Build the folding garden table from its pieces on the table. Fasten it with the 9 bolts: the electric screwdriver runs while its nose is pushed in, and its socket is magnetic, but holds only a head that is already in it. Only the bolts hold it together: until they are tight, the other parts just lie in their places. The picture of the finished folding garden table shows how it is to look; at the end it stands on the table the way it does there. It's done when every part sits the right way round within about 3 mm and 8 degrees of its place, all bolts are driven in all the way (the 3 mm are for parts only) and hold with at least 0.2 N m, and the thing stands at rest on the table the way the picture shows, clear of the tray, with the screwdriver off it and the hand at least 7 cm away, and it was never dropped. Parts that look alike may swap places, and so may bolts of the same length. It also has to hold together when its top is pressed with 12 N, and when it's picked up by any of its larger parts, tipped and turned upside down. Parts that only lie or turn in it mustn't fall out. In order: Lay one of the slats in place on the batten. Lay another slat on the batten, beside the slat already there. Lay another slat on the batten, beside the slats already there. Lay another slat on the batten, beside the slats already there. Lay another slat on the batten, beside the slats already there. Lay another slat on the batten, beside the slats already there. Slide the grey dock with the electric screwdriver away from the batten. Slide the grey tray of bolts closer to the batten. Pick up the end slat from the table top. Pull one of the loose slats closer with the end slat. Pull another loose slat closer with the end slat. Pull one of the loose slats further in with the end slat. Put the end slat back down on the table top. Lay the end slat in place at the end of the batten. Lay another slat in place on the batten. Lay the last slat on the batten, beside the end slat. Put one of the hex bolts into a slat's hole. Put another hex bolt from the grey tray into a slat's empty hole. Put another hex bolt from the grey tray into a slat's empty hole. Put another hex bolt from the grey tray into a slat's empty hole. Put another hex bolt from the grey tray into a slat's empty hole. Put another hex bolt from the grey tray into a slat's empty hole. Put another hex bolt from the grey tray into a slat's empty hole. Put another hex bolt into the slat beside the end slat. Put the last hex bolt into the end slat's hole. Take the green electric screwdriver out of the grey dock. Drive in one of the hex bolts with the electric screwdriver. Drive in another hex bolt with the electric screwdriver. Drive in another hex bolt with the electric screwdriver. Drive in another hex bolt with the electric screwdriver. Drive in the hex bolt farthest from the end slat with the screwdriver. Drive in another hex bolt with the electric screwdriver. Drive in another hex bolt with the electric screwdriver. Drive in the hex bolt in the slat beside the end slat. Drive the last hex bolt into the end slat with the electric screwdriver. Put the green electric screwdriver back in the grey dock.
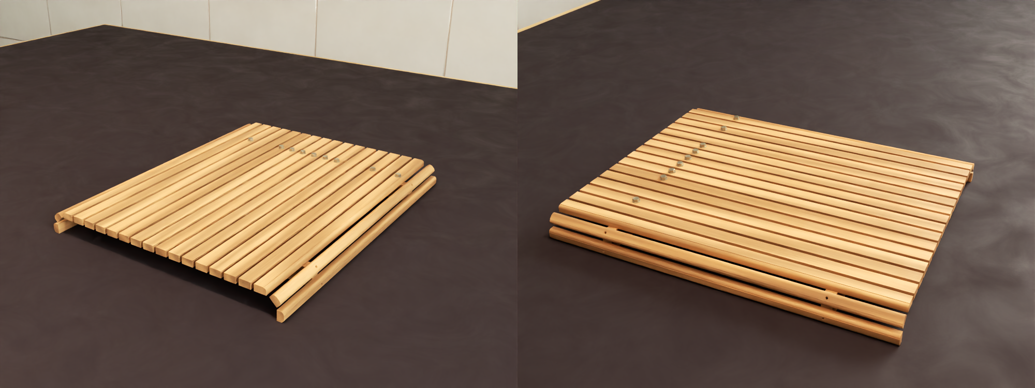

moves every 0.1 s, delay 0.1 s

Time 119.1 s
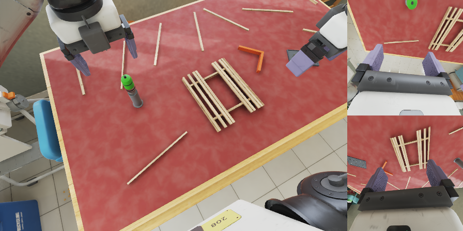C569 R581572313498600501409499459094e641517258 L465566309504600501590496542094e407555263 E474569

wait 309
B502500496
B506500488
B512500478
B518500468
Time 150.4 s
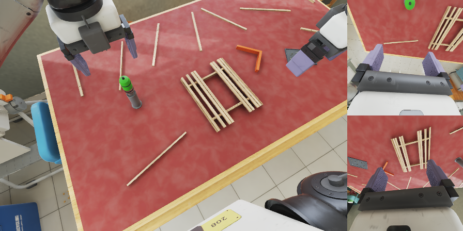C569 R584572314498600501409499459094e644517260 L468566309504600501590496543094e411555262 E474569

B523501459
B527502450
B532503443
B536505436
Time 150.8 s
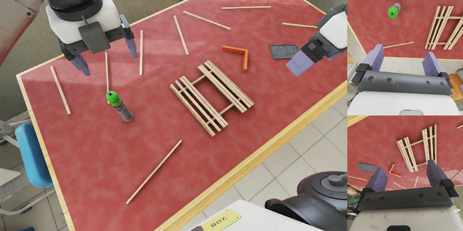C569 R583569312498600501408499460094e642514258 L467563309504600501591496542094e409552260 E474569

B540507430
B543509425
B545513421
B546516418
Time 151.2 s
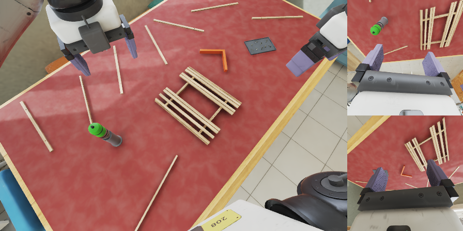C569 R584571308498600501408499461094e643516254 L468565307504600501591496541094e409554257 E474569

B547519417
B546522416
B544525417
B541527419
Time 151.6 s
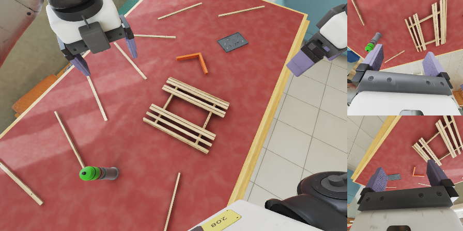C569 R582572313498600502408499461094e642517259 L467566311504600501591496541094e409555261 E474569

B537528421
B533527425
B529527431
B525526438
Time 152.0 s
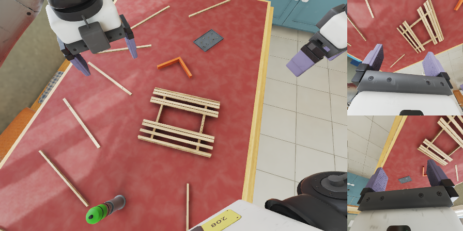C569 R583569317498600501408499460094e643514264 L467562314504600501591496542094e410552265 E474569

B521524445
B516521453
B512517461
B509513470
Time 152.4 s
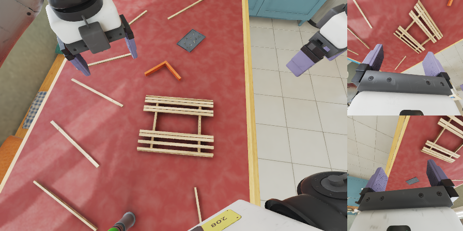C569 R582572311498600501409499459094e643517257 L466566307503600501590496543094e409555259 E474569

B506509479
B503504489
hold
hold
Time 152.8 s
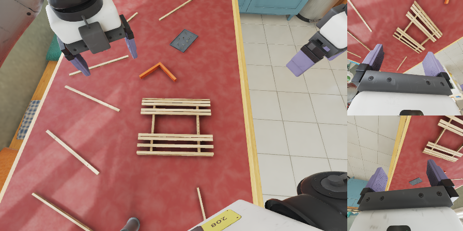C569 R582572312498600501409499458094e643517258 L466566306503600501590496544094e409555259 E474569

hold
hold
hold
hold
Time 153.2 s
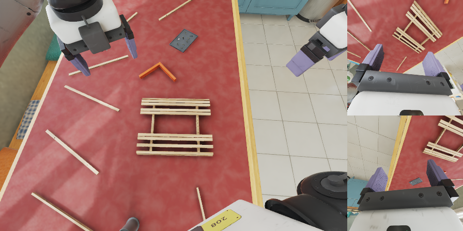C569 R582572312498600501409499458094e643517258 L466566306504600501590496544094e409555259 E474569

hold
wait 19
L498502501500500500460
L495506502500498500460e494495495
L489513504500496499460e488492490
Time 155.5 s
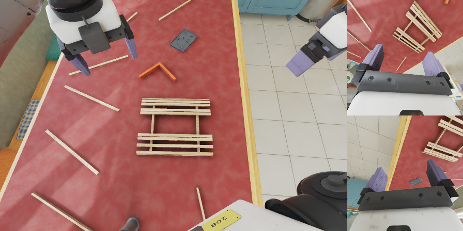C569 R582572312498600501409499458094e642517258 L466566306504600501590496544094e408554258 E474569

L482520506499494499500e484491487
L476527508499492498461e482493485
L472533511499491498500e481492483
L468539512499490498500e483502485
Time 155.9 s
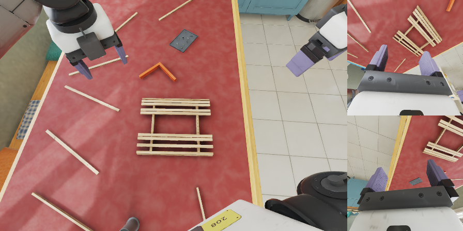C569 R582572312498600501409499458094e643517258 L459574309505600501586495551071e403552254 E474569

L466541513499488498500
L465544513499487498500
L465544513499488498500
L467545512498488498500
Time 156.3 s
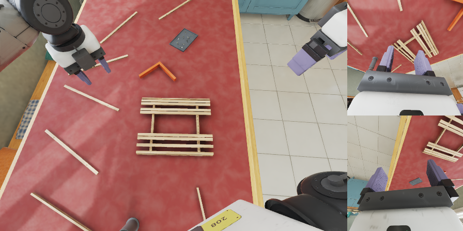C569 R580570314498600501409499458094e641515259 L444589316508600500576494565050e395555250 E474569

L469542510498489498500
L471540510499489499500e495518496
L471540511499489499500
L470541512498489499500e500525499
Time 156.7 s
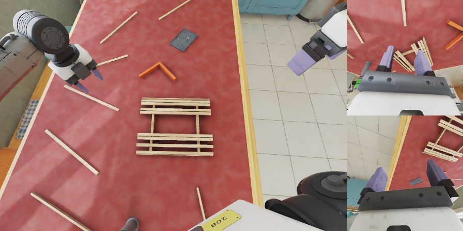C569 R580570314498600501409499458094e641515259 L431607320511599499564494577050e392565248 E474569

Re500499501 L469543511498489499500
L470542510498489498500
L473536510499490499500
L478533509499491499500
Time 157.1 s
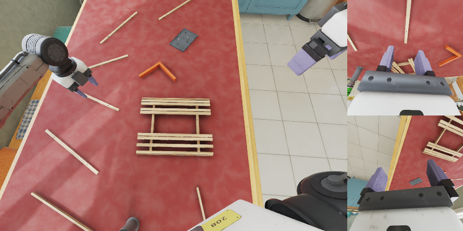C569 R582571312498600501409499458094e642516258 L419626324513599498550495586050e394575247 E474569

L486520506499494500500
L492511504500497500500
L497504502
L498501500
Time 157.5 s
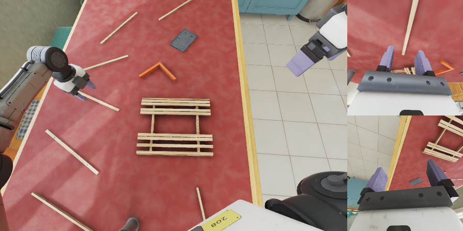C569 R582572312498600501409499458094e642517258 L412636326515599497542496591050e397581248 E474569

L500500500500500500500
L500500500
hold
hold
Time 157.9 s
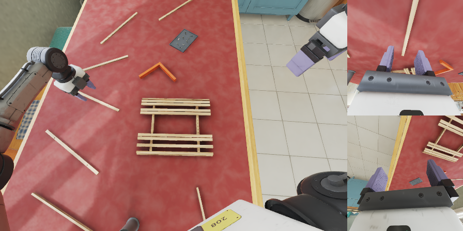C569 R582572312498600501409499458094e642517258 L412637326515599498542496591050e397581248 E474569

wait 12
L501500500500500501500
L506503498502500504500
L514507495505500509500
L523513491508500516500
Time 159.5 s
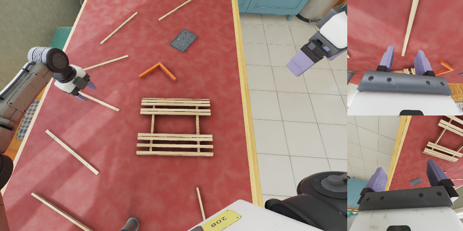C569 R582572312498600501409499458094e643517258 L413637326512599499542496591050e396581248 E474569

L531516489510500522500
L535519488511500525500
L534520488511500525500
L525521490509500518500
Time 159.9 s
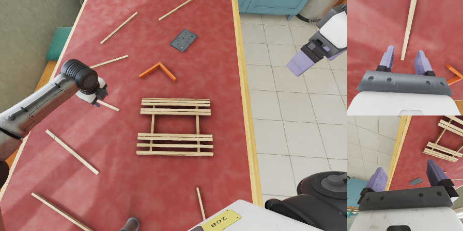C569 R582572312498600501409499458094e643517258 L424643322483598512543497590050e395581247 E474569

L515520494505500510500
L505516498502500505500
L501511500
L500506500
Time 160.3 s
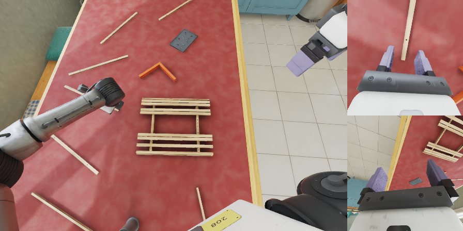C569 R582572312498600501409499458094e642517258 L432652319465591520544497590050e400584250 E474569

hold
hold
hold
hold
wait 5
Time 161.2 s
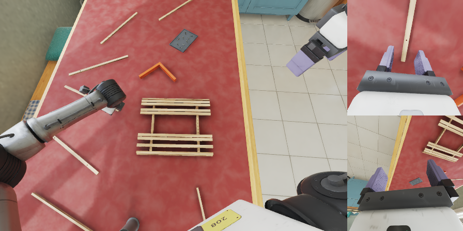C569 R582572312498600501409499458094e642517258 L432653319465591520544497590050e400585250 E474569

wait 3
L500500500500500500474
L497501501499500498500
L493502503498500495500
L487503506495500490500
L481505509493500485500
L477506510492500482500
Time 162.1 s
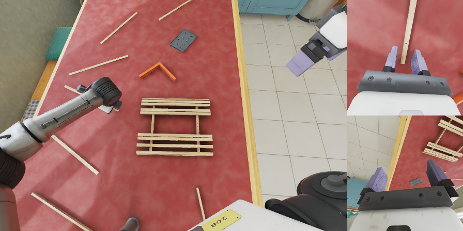C569 R582572312498600501409499458094e642517258 L429654320472594517544497590030e399586249 E474569

L477506510492500482500
L481507509493500485500
L487509507495500489500
L493509503497500493500
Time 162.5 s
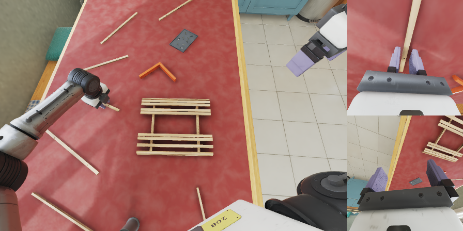C569 R582572312498600501409499458094e643517258 L419657325498600505543497590024e399590248 E474569

L497506501499500497476
L499504500
hold
hold
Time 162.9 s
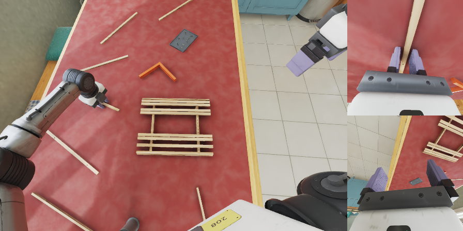C569 R582572312498600501409499458094e642517258 L418659325503600503542496590024e400592248 E474569

hold
hold
hold
hold
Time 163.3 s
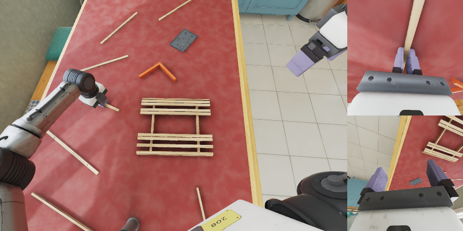C569 R582572312498600501409499458094e642517258 L418659325502600503542496590010e400592248 E474569

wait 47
L500499500
L500496500
L500490500
L503482500
L506475499500499500500e494484500
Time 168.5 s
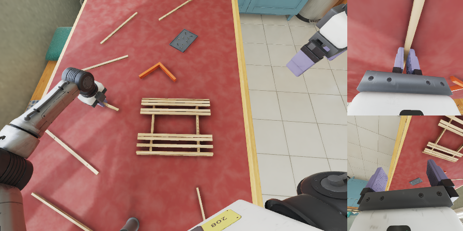C569 R582572312498600501409499458094e642517258 L418657325502600503543496590010e399591248 E474569

L516472497500498500500
L528472495500496500500
L542477492499495500500
L550483491499494500500
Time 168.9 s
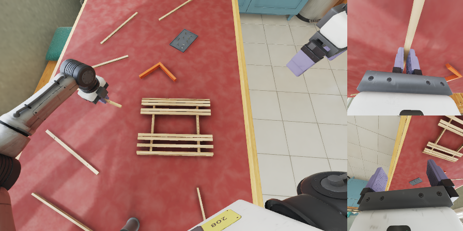C569 R582572312498600501409499458094e643517258 L427645324502600504539496592010e397585248 E474569

L555489490500494500500
L556493490500494500500e514498512
L556497489500494499500
L555498490500494499500
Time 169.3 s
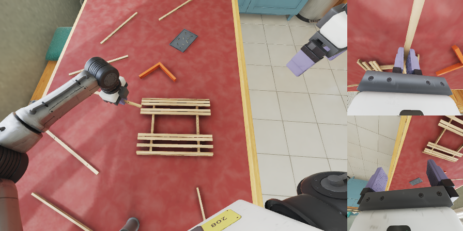C569 R582572312498600501409499458094e642517258 L449641319501600503530496595010e402583252 E474569

L557499490500493499500
L560499490500493500500e529503519
L559500490500494500500
L556500491500494500500
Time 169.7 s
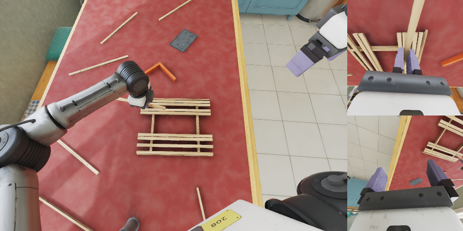C569 R582572312498600501409499458094e642517258 L474641315501600504521496598010e412585259 E474569

L554502490500494499500
L554505490500494499500e535506515
L554510490499493500500
L553513490500493500500
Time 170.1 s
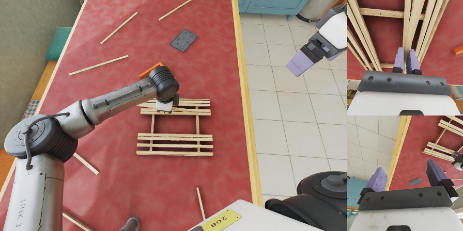C569 R582572312498600501409499458094e642517258 L497642311502600504512496599010e426588266 E474569

L548514491500494500500
L541514492500496499500
L529511495500497499500
L519508497500498500500
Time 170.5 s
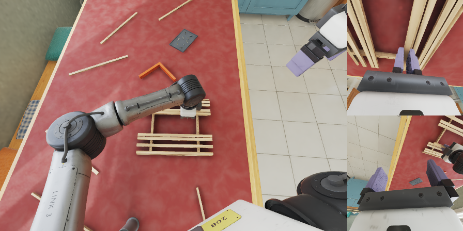C569 R582572312499600501409499458094e642517258 L516648308502600503504497600010e442593270 E474569

L509504499
hold
hold
hold
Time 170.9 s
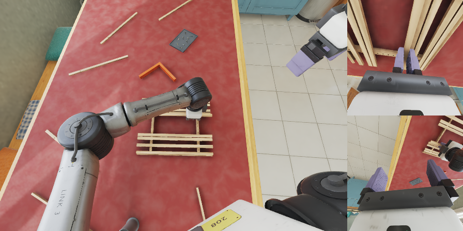C569 R582572312498600501409499458094e642517258 L519649307501600503503497600010e446594270 E474569

hold
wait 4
L500500500501499500500
hold
L500500500500500500500
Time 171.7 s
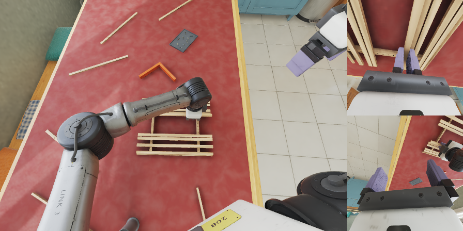C569 R582572312498600501409499458094e642517258 L519649307501600503502497600010e446594270 E474569

hold
hold
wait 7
L500501500
L500503500
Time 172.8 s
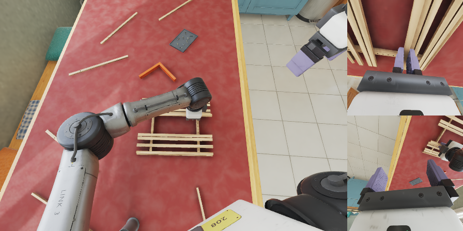C569 R582572312498600501409499458094e642517258 L519649307501600503502497600010e446594270 E474569

L500505500
L501506500
L501507500500499500500
L500506500e501500500
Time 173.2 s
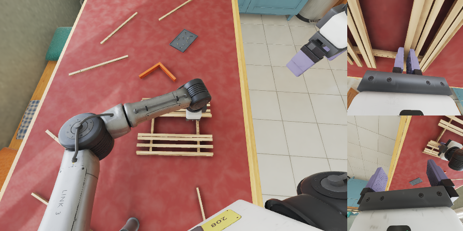C569 R582572312498600501409499458094e642517258 L519651307501600503502497600010e446595270 E474569

L499504500
L499502501
hold
hold
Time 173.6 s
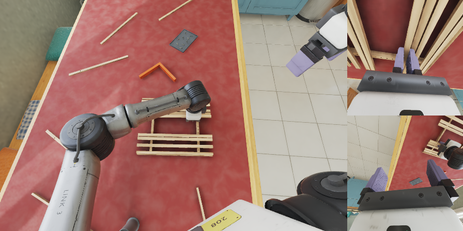C569 R582572312498600501409499458094e643517258 L519653307501600503501497600010e447596270 E474569

hold
L500500500
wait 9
L500500500500501500500
hold
hold
hold
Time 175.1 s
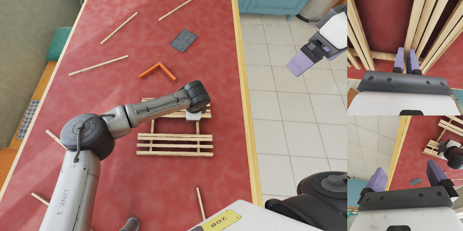C569 R582572312498600501409499458094e642517258 L519653307502600503502497600010e447596270 E474569

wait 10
L500500500500500500514
L500500500500500500505
hold
hold
hold
hold
hold
L500495500
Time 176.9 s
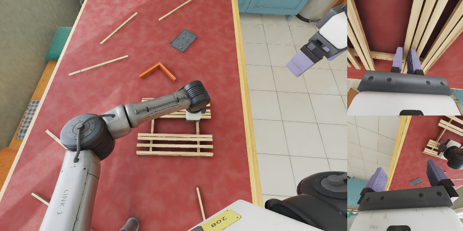C569 R582572312498600501409499458094e642517258 L519653307502600503502497600015e447596270 E474569

L500489500
L499481500
L499475500
L500475500
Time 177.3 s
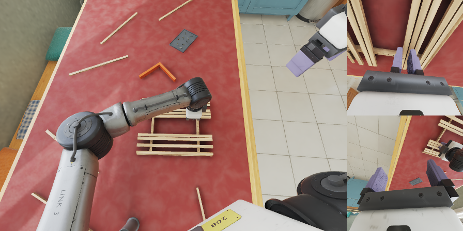C569 R582572312498600501409499458094e642517258 L519648307502600503502496600015e446594270 E474569

L500481500
L501490499
L500496499
hold
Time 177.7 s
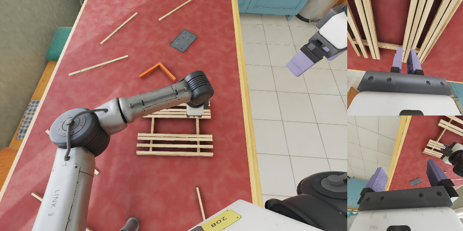C569 R582572312498600501409499458094e643517258 L519641307502600503502497600015e445590271 E474569

hold
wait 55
L499500500500501500534
L495500498
L487499495500502500500e485496498
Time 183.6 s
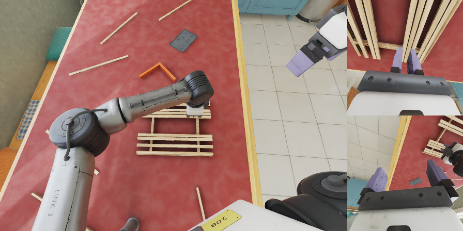C569 R582572312498600501409499458094e642517258 L519641307502600503503497600015e445590271 E474569

L475497490500503499500
L464496487499505499500
L455497484499506499500
L452496482499507499500
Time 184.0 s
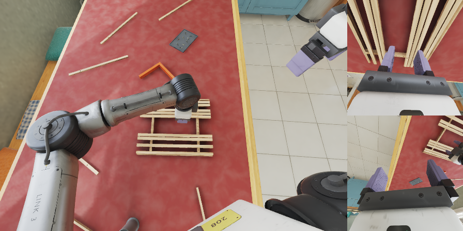C569 R582572312498600501409499458094e642517258 L507639303503600503509497600049e434589269 E474569

L449496480499507499500e449494478
L448496480499507499500
L449496481499507499500
L451496481498507498500
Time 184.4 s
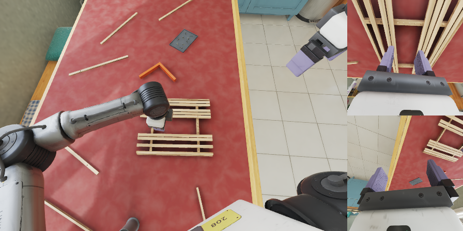C569 R582572312498600501409499458094e643517258 L486638294505600502518497598049e413587260 E474569

L450497481498508498500
L449498481499508499500e458492464
L449499481499507499500
L450498481499507499500
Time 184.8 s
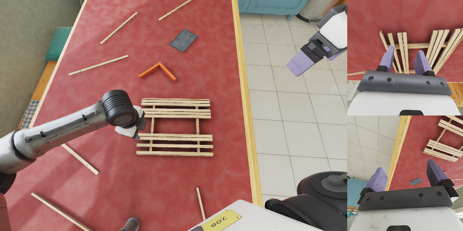C569 R582572312498600501409499458094e643517258 L465636286507600500529498596049e395585246 E474569

L449498481499507498500
L449499481499507498500
L450500481499507499500e474491456
L451500481500507499500
